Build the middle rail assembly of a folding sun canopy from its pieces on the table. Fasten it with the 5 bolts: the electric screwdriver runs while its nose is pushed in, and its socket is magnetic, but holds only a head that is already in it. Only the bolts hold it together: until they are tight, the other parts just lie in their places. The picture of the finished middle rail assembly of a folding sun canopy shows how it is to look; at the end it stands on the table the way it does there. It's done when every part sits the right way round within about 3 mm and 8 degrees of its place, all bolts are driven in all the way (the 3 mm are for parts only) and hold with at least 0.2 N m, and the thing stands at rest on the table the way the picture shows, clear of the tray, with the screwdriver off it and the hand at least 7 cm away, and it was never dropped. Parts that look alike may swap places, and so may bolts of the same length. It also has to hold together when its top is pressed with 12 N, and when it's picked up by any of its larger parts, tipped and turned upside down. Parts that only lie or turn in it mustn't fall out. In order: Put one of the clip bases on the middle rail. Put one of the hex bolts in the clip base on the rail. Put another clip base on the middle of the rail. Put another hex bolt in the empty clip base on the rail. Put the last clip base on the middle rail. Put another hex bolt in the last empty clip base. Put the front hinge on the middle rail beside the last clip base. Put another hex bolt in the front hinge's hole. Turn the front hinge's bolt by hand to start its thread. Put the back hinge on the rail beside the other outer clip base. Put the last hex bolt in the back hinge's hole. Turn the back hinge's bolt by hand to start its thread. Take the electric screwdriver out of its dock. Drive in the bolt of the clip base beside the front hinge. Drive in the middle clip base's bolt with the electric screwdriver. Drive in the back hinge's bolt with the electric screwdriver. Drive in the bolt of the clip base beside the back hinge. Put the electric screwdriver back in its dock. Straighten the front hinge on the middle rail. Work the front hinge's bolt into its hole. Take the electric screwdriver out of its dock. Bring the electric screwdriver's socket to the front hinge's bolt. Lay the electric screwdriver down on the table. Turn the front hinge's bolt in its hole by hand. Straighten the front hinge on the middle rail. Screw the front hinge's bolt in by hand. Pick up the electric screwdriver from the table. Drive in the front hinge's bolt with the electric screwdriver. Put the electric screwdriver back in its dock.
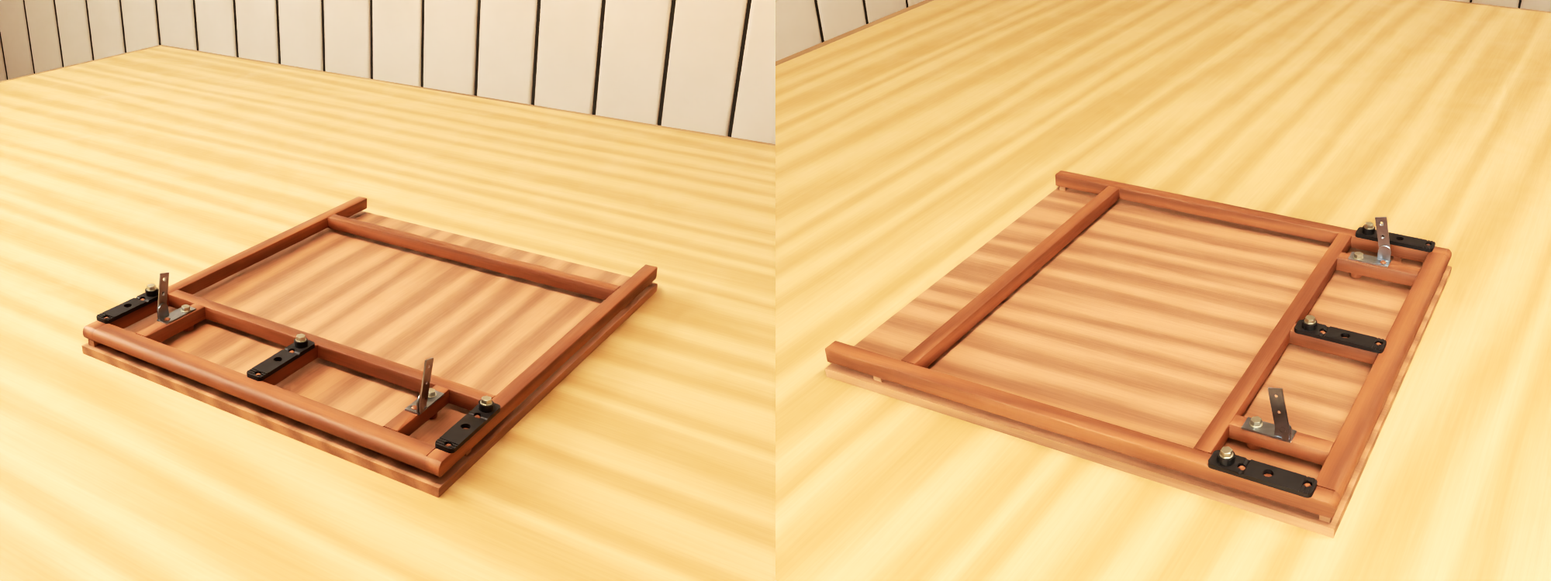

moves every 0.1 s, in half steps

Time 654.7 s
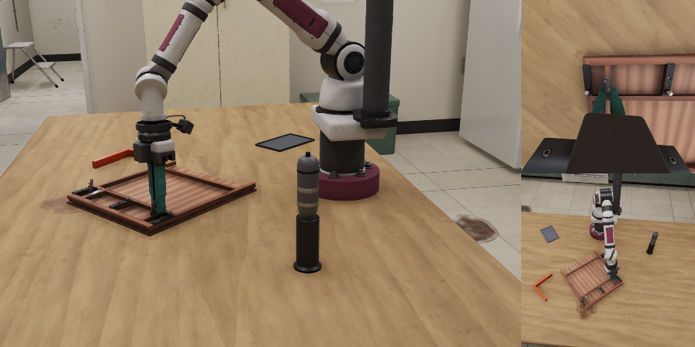C519 R449618535499600492432505573007

R500496500
hold
hold
hold
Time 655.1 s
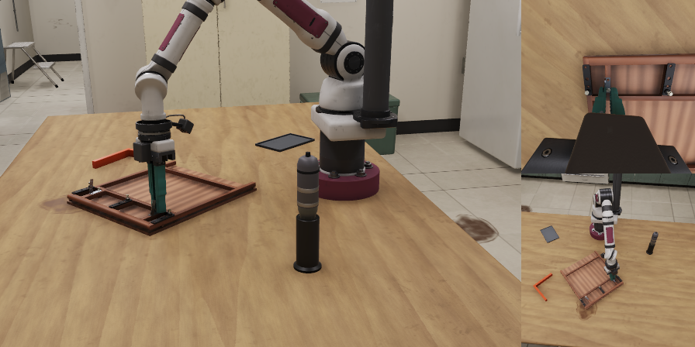C519 R449617535499600492432506573007

hold
hold
hold
hold
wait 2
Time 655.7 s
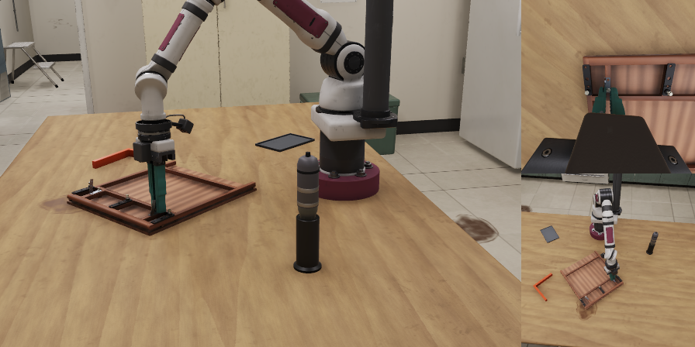C519 R449617535499600492432506573007

hold
R500498500500500502497
hold
R500500500
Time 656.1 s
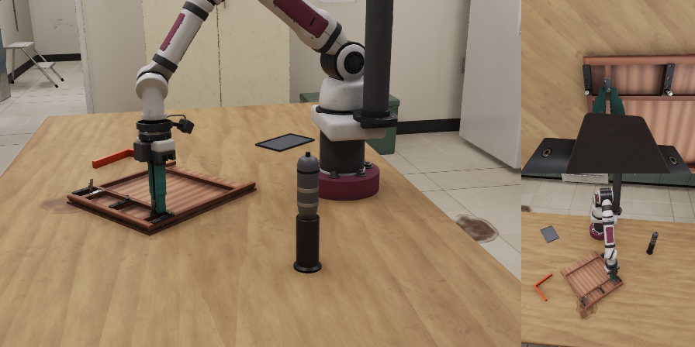C519 R449617535499600492432505573006

R500502500500500498506
R500500500500500500514
R500500500500500500507
R500500500500500500496
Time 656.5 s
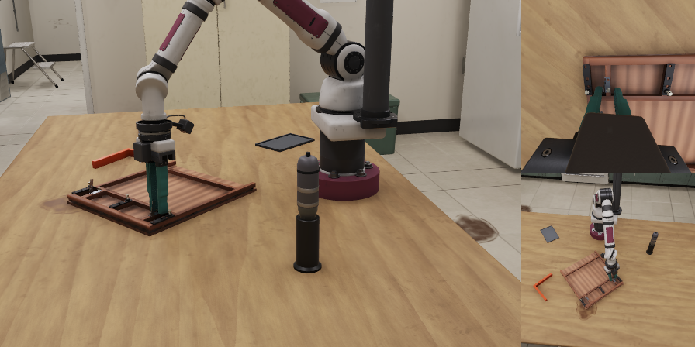C519 R449618535499600492432505573020

hold
R500500500500500500497
hold
hold
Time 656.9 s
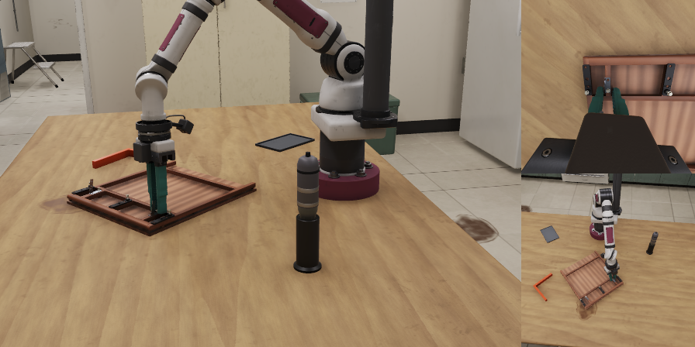C519 R449618535499600492432505573015

hold
hold
hold
hold
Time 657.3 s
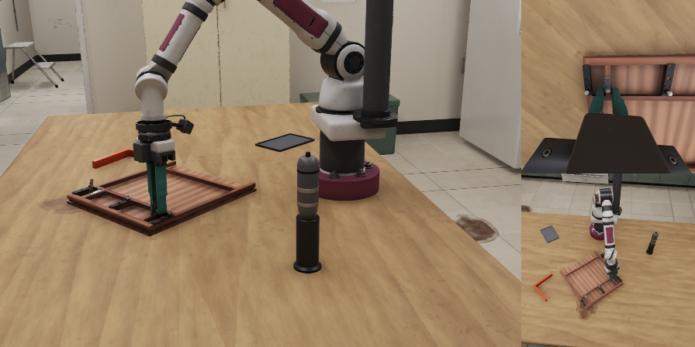C519 R449618535499600492432505573013

hold
hold
hold
hold
hold
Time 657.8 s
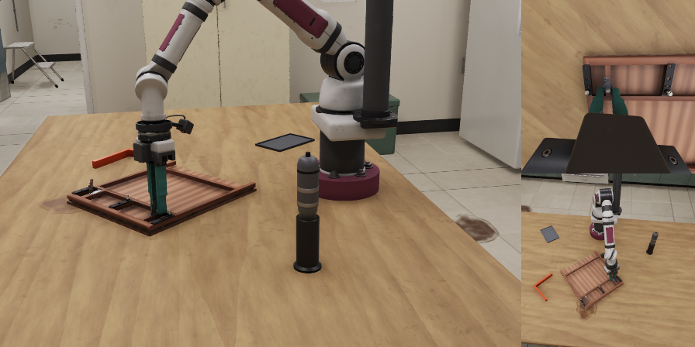C519 R449618535499600492432505573013

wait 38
R500496500
R500494500
R502484502
R503474505498498500500
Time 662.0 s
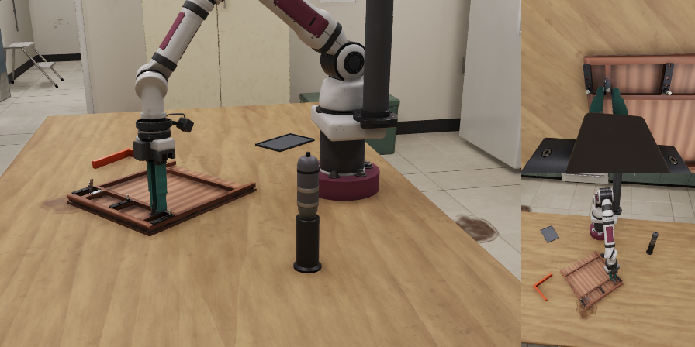C519 R449616536499600492432505573013

R510460500498492500500
R522450493498482500540
R538442478496470501540
R554442463494458501540
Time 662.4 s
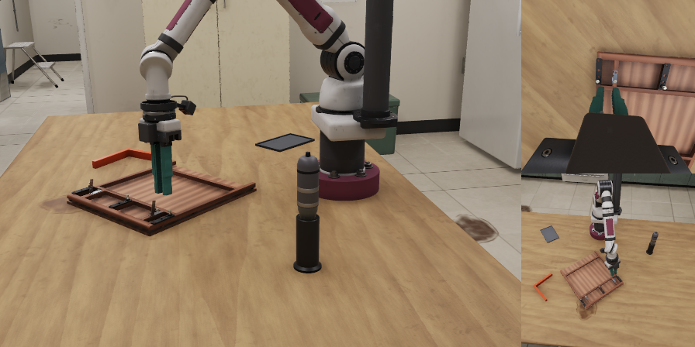C519 R453606534500599490424506564020

R567444448494446499540
R577446440492440498538
R580448436490438500500
R580448438490436500500
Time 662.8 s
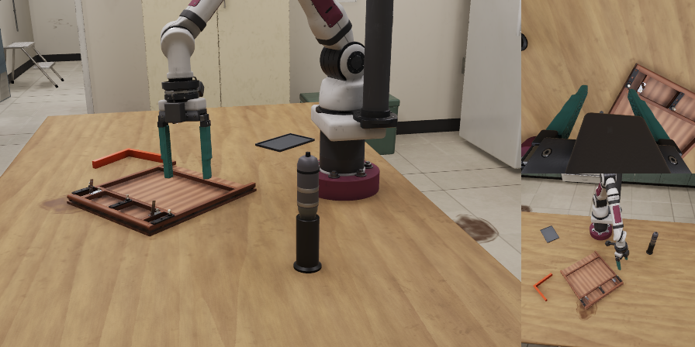C519 R468595523503599485405507529072

R582450439488436497500
R582452437488436497500
R583454435488434497500
R585456433488434497500
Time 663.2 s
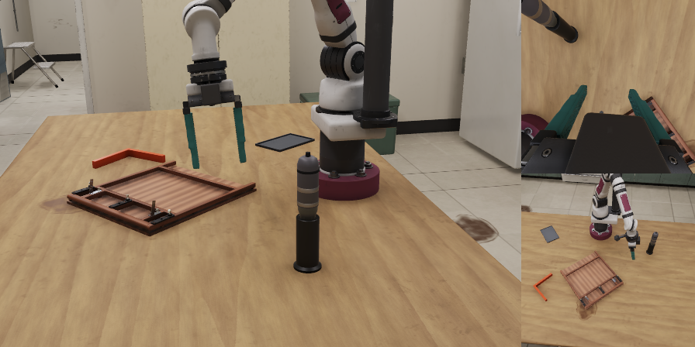C519 R484585510511598482402508483072

R586460436486434497500
R586464436486434497500
R586466436484434496500
R586470436484436496500
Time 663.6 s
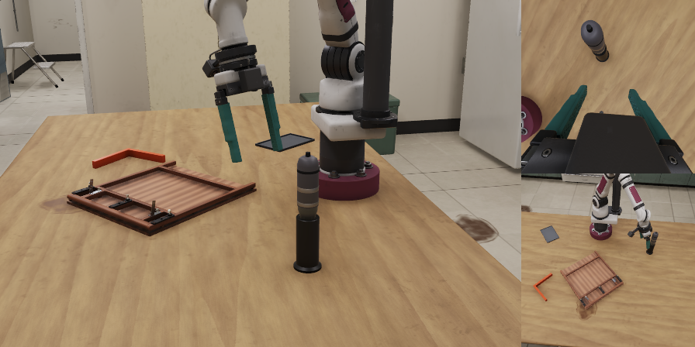C519 R502577497520596481420505440072

R577484442486444497500
R564500451488454497500
R546516467491468496500
R529528480495482497500
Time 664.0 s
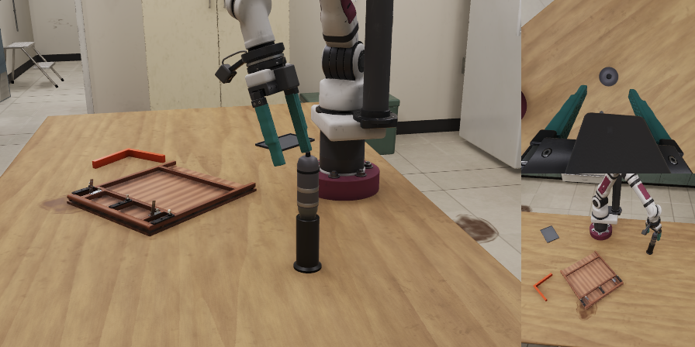C519 R515576487527595482445500417072

R515528489
R508520494
R503512497
hold
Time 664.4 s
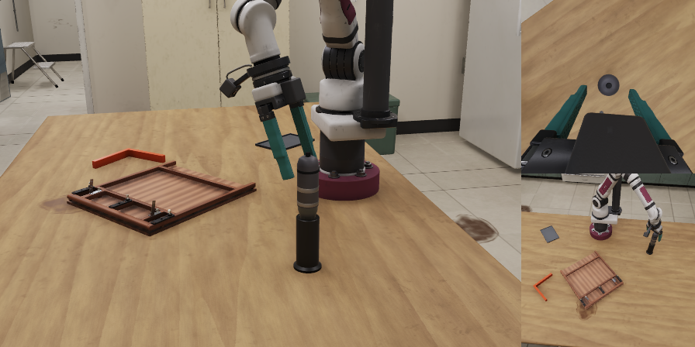C519 R517581485528594482447500415072

hold
hold
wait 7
R502502500500500500484
R504508499
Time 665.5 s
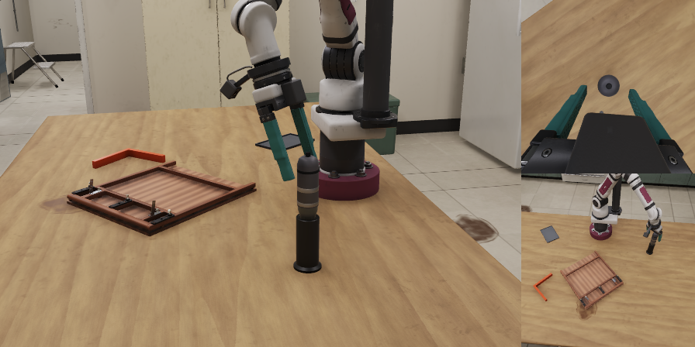C519 R517581485528594482447500415072

R505516497
R507526495498500498500
R512532494
R513534495
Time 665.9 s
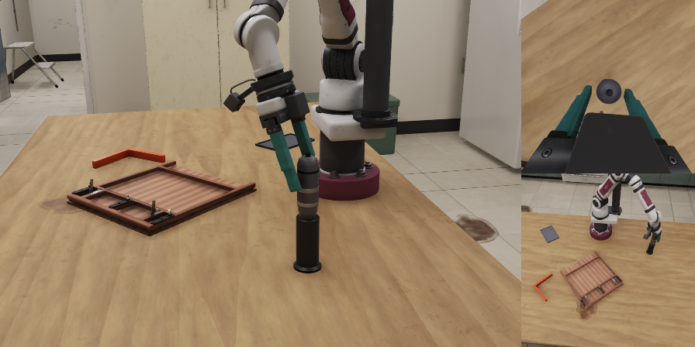C519 R519587484529594482447500415056

R513532495
R510528494
R507522495
R505514497
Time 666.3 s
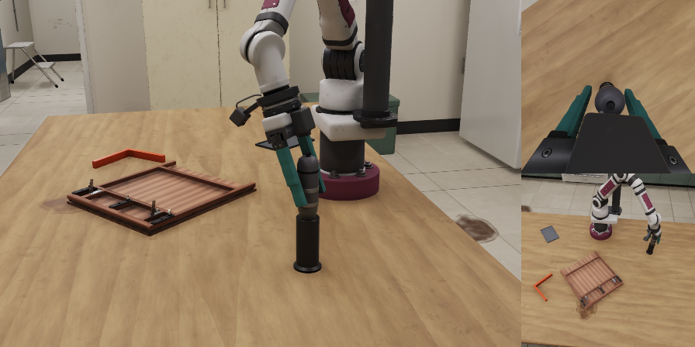C519 R521592483529594482447500415056

R502508498
hold
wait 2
R500500500500500500460
R500500500500500500460
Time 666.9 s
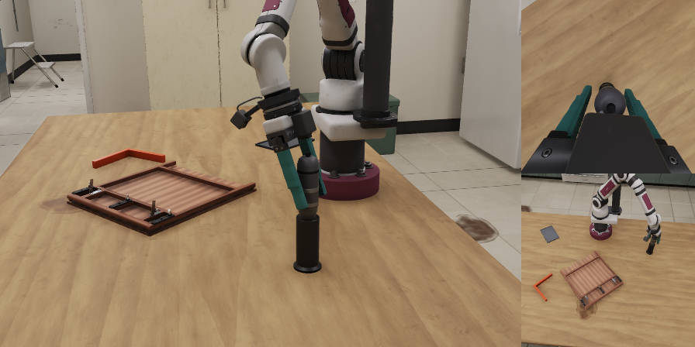C519 R521593483529594481447500415056

R500500500500500500460
hold
R500500500500500500460
hold
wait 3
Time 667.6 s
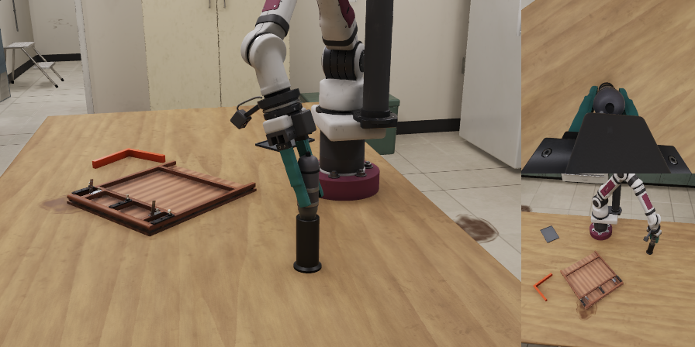C519 R521593483529594481447499415035

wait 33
R502498502
R502492500
R502482500
R502466500
R500448498
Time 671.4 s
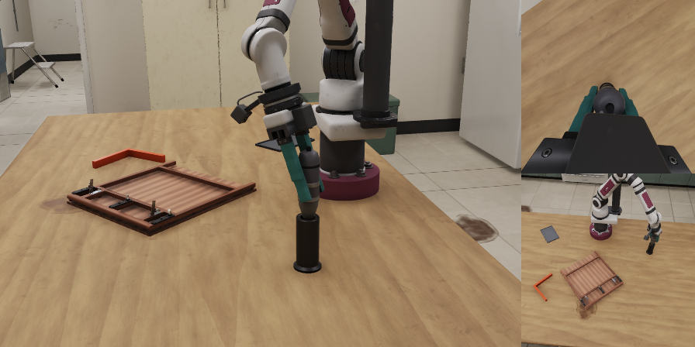C519 R521589483529594481447500415035

R500430498
R500418498
R500414500
R497414503
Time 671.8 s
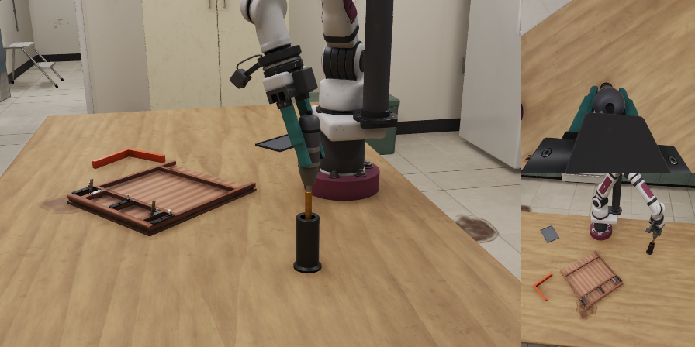C519 R521574483529594481447500415035

R488422509500504498500
R471436520500512498500
R449456536502520500500
R431472550502526500500
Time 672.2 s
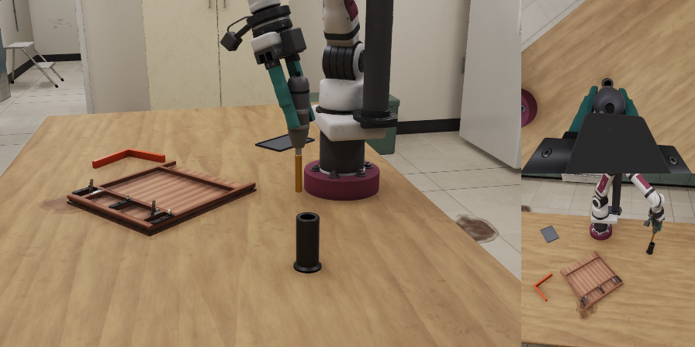C519 R516560487528594479440500420035

R419488559502530500500
R414496562502532500500
R409500565502534502500
R406502569502536502500
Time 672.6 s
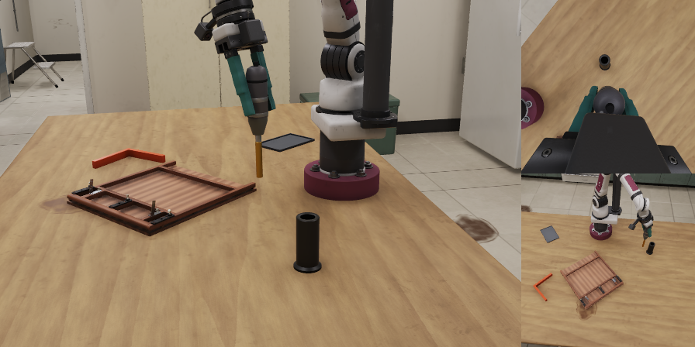C519 R498559500523594474424500435035

R406504571502536502500
R408506571502534500500
R408508571502534500500
R408510569502536502500
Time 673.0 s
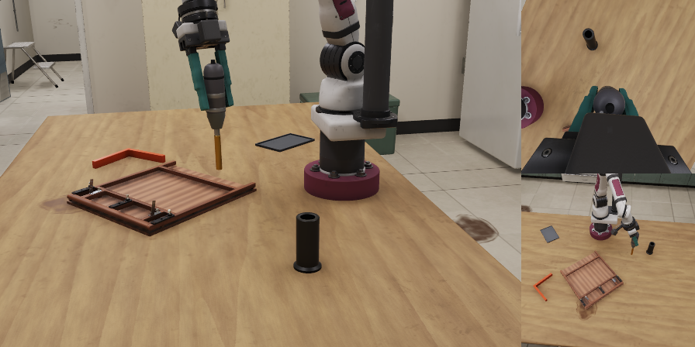C519 R480560515516594469410501456035

R407512567502536502500
R405512567502534502500
R402514570502536502500
R404516570502536502500
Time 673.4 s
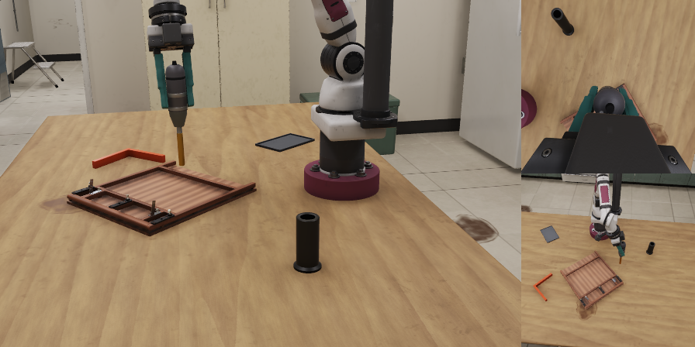C519 R461563529508594466402501480035

R408516571502536502500
R408516571502536502500
R408516569502534502500
R409518567502534500500
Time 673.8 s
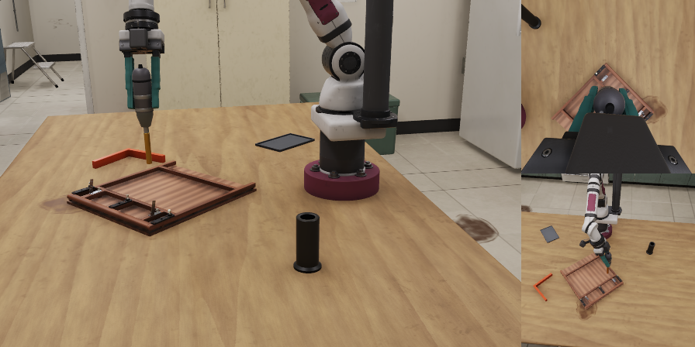C519 R442566543499594465400501504035

R408518569502536502500
R408520571502536502500
R410520572500536502500
R413524568500534502500
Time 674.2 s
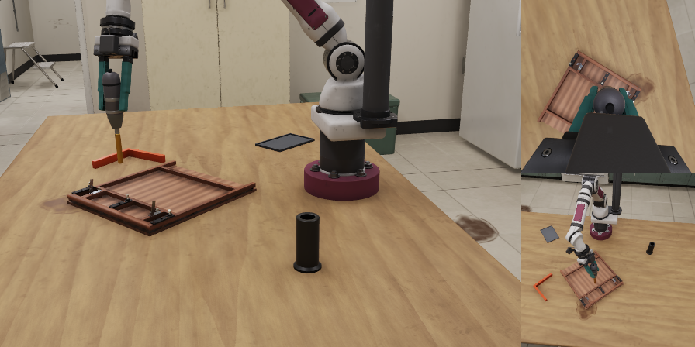C519 R424570557491594467404501528035

R414526564502534502500
R419528559502532502500
R433530550501526504500
R451528536501518504500
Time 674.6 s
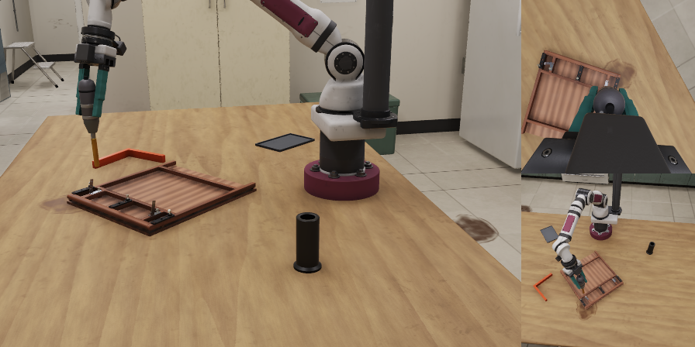C519 R408576569484594470412501548035

R468522522500512502500
R483516511
hold
hold
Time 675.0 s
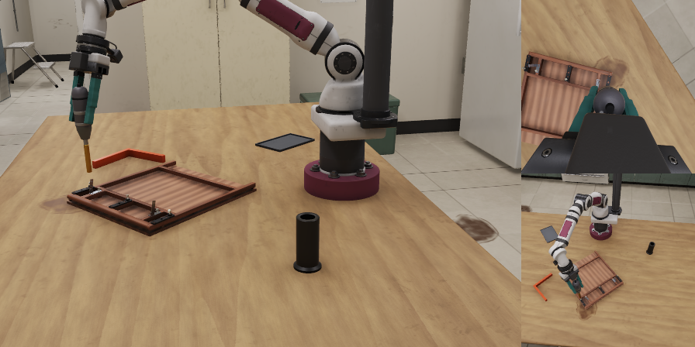C519 R404580572482594471415500552035

hold
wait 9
R500500500
R498508498
R497516495
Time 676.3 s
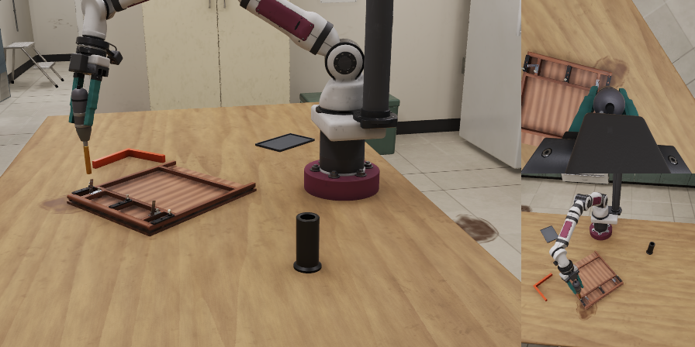C519 R403581572482594471415500552035

R498518498
R502514498
R502510500
R500506500
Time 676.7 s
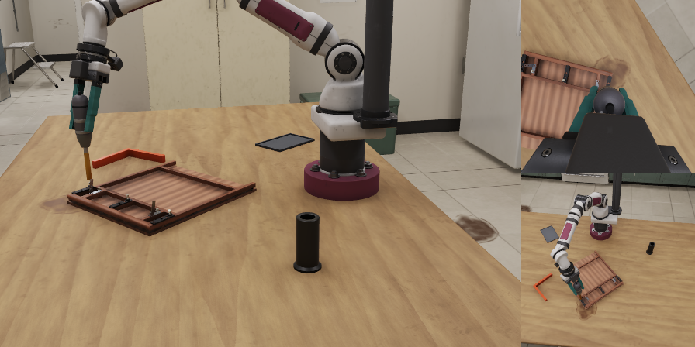C519 R403584571482594471415500552035

R500504500
R500502500
R500502500
R500502500
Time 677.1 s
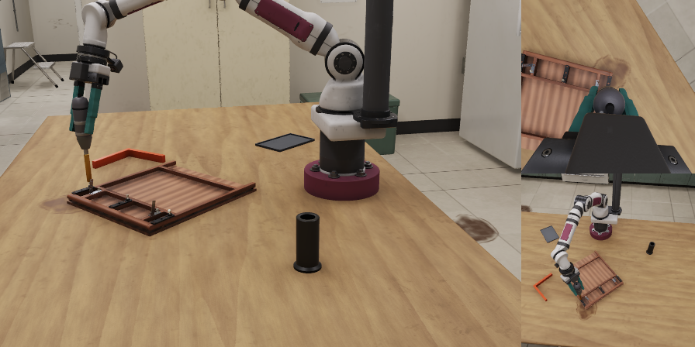C519 R403585571482594471415500552035

hold
R500500500
R500500500
R500500500
R500500502
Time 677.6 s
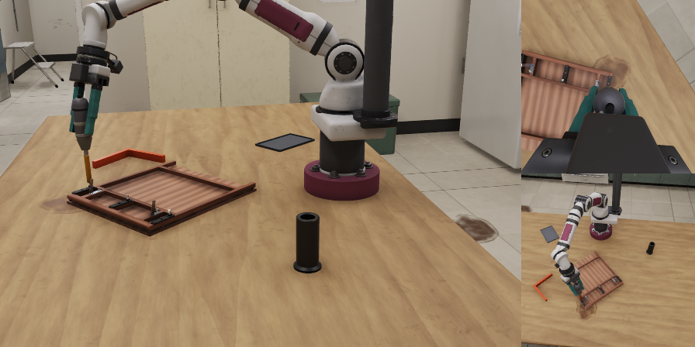C519 R403586571482594471415500552035

R500502502
hold
R498502500
R498502498
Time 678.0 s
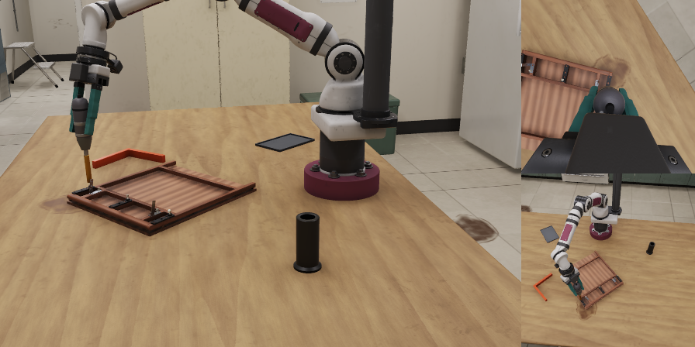C519 R403586572482594471415500552035

hold
R502504498
hold
R504504501
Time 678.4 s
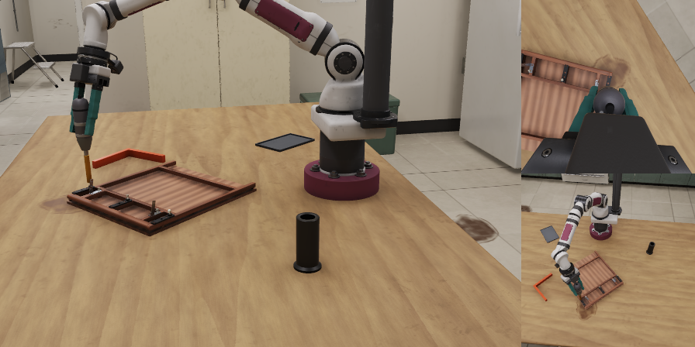C519 R403586571481594471415499552035

R502504502
R500504502
R498502502
R498504500
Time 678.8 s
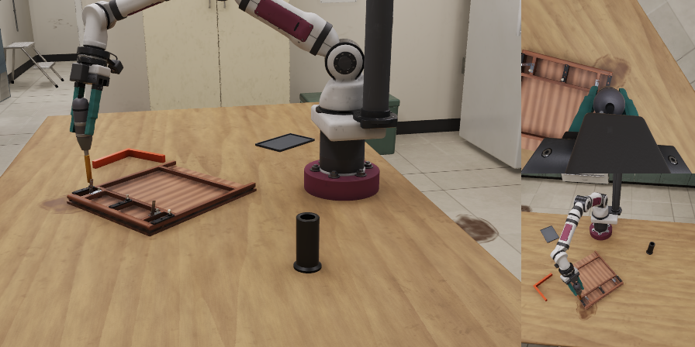C519 R403586572482594470415500552035

R500506498
hold
hold
hold
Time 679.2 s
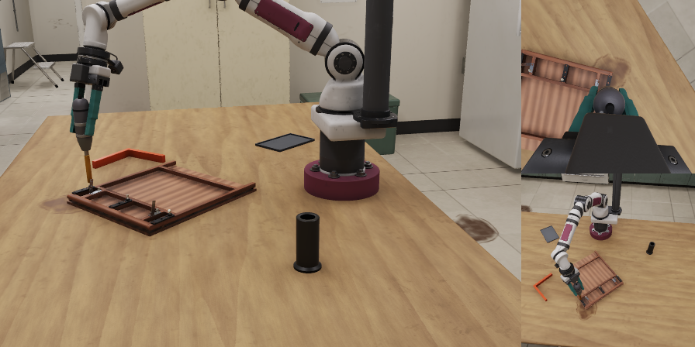C519 R403586572482594471415500552035

hold
hold
hold
hold
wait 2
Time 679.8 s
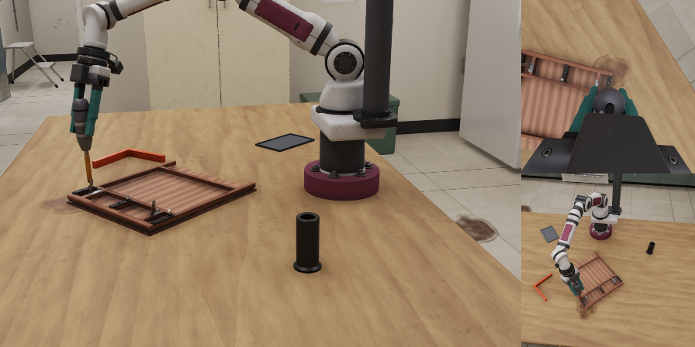C519 R403586572482594471415500552035

hold
hold
hold
hold
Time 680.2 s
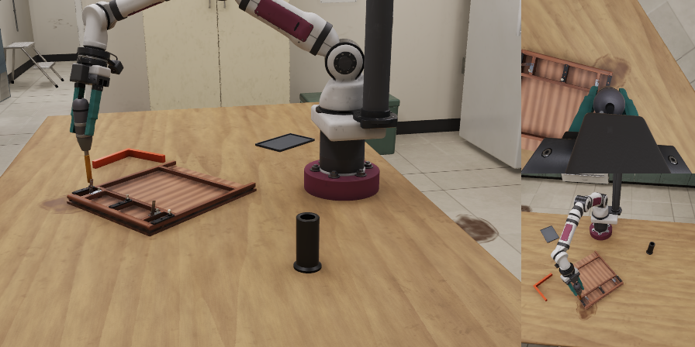C519 R403586572482594471415500552035

R500504500500502500500
R498500502500510500500
R497498503500516500500
R496500501500520500500
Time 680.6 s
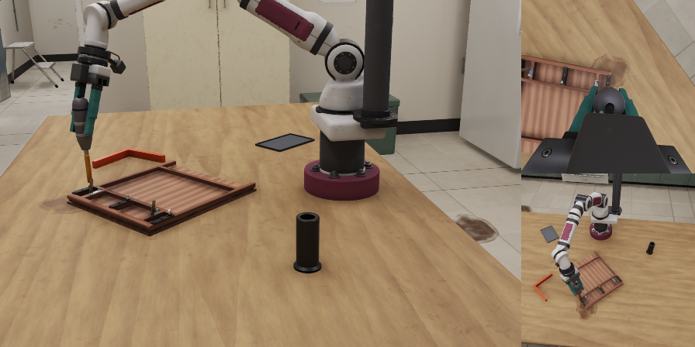C519 R403586572480594472419500559035

R498502500502520502500
R500502500502520502500
R502502500500520500500
R502502502500520498500
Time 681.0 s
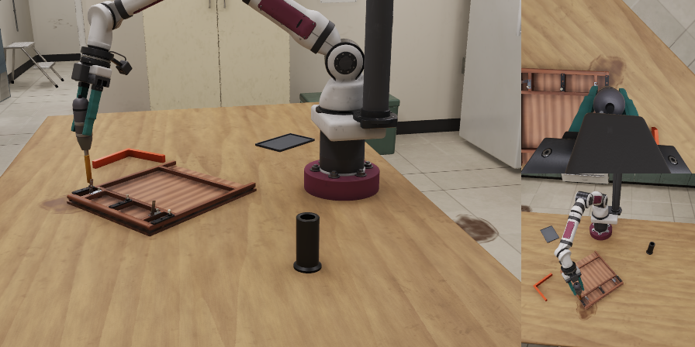C519 R403586572476594475429500570035

R501504504500520500500
R499502506502520500500
R499502506502520500500
R495504503502520500500
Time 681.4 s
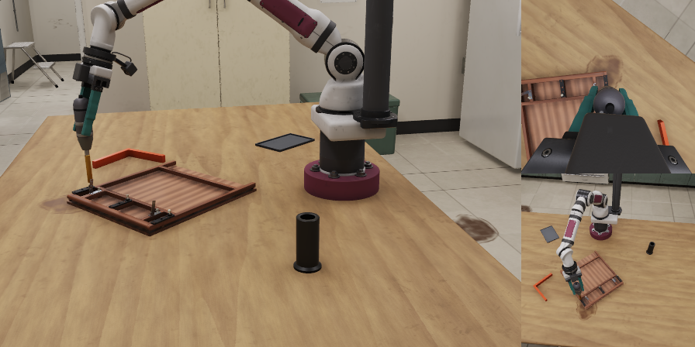C519 R403586572472594478440501580035

R496504501502518500500
R498504500
R500504500502504500500
R502504500
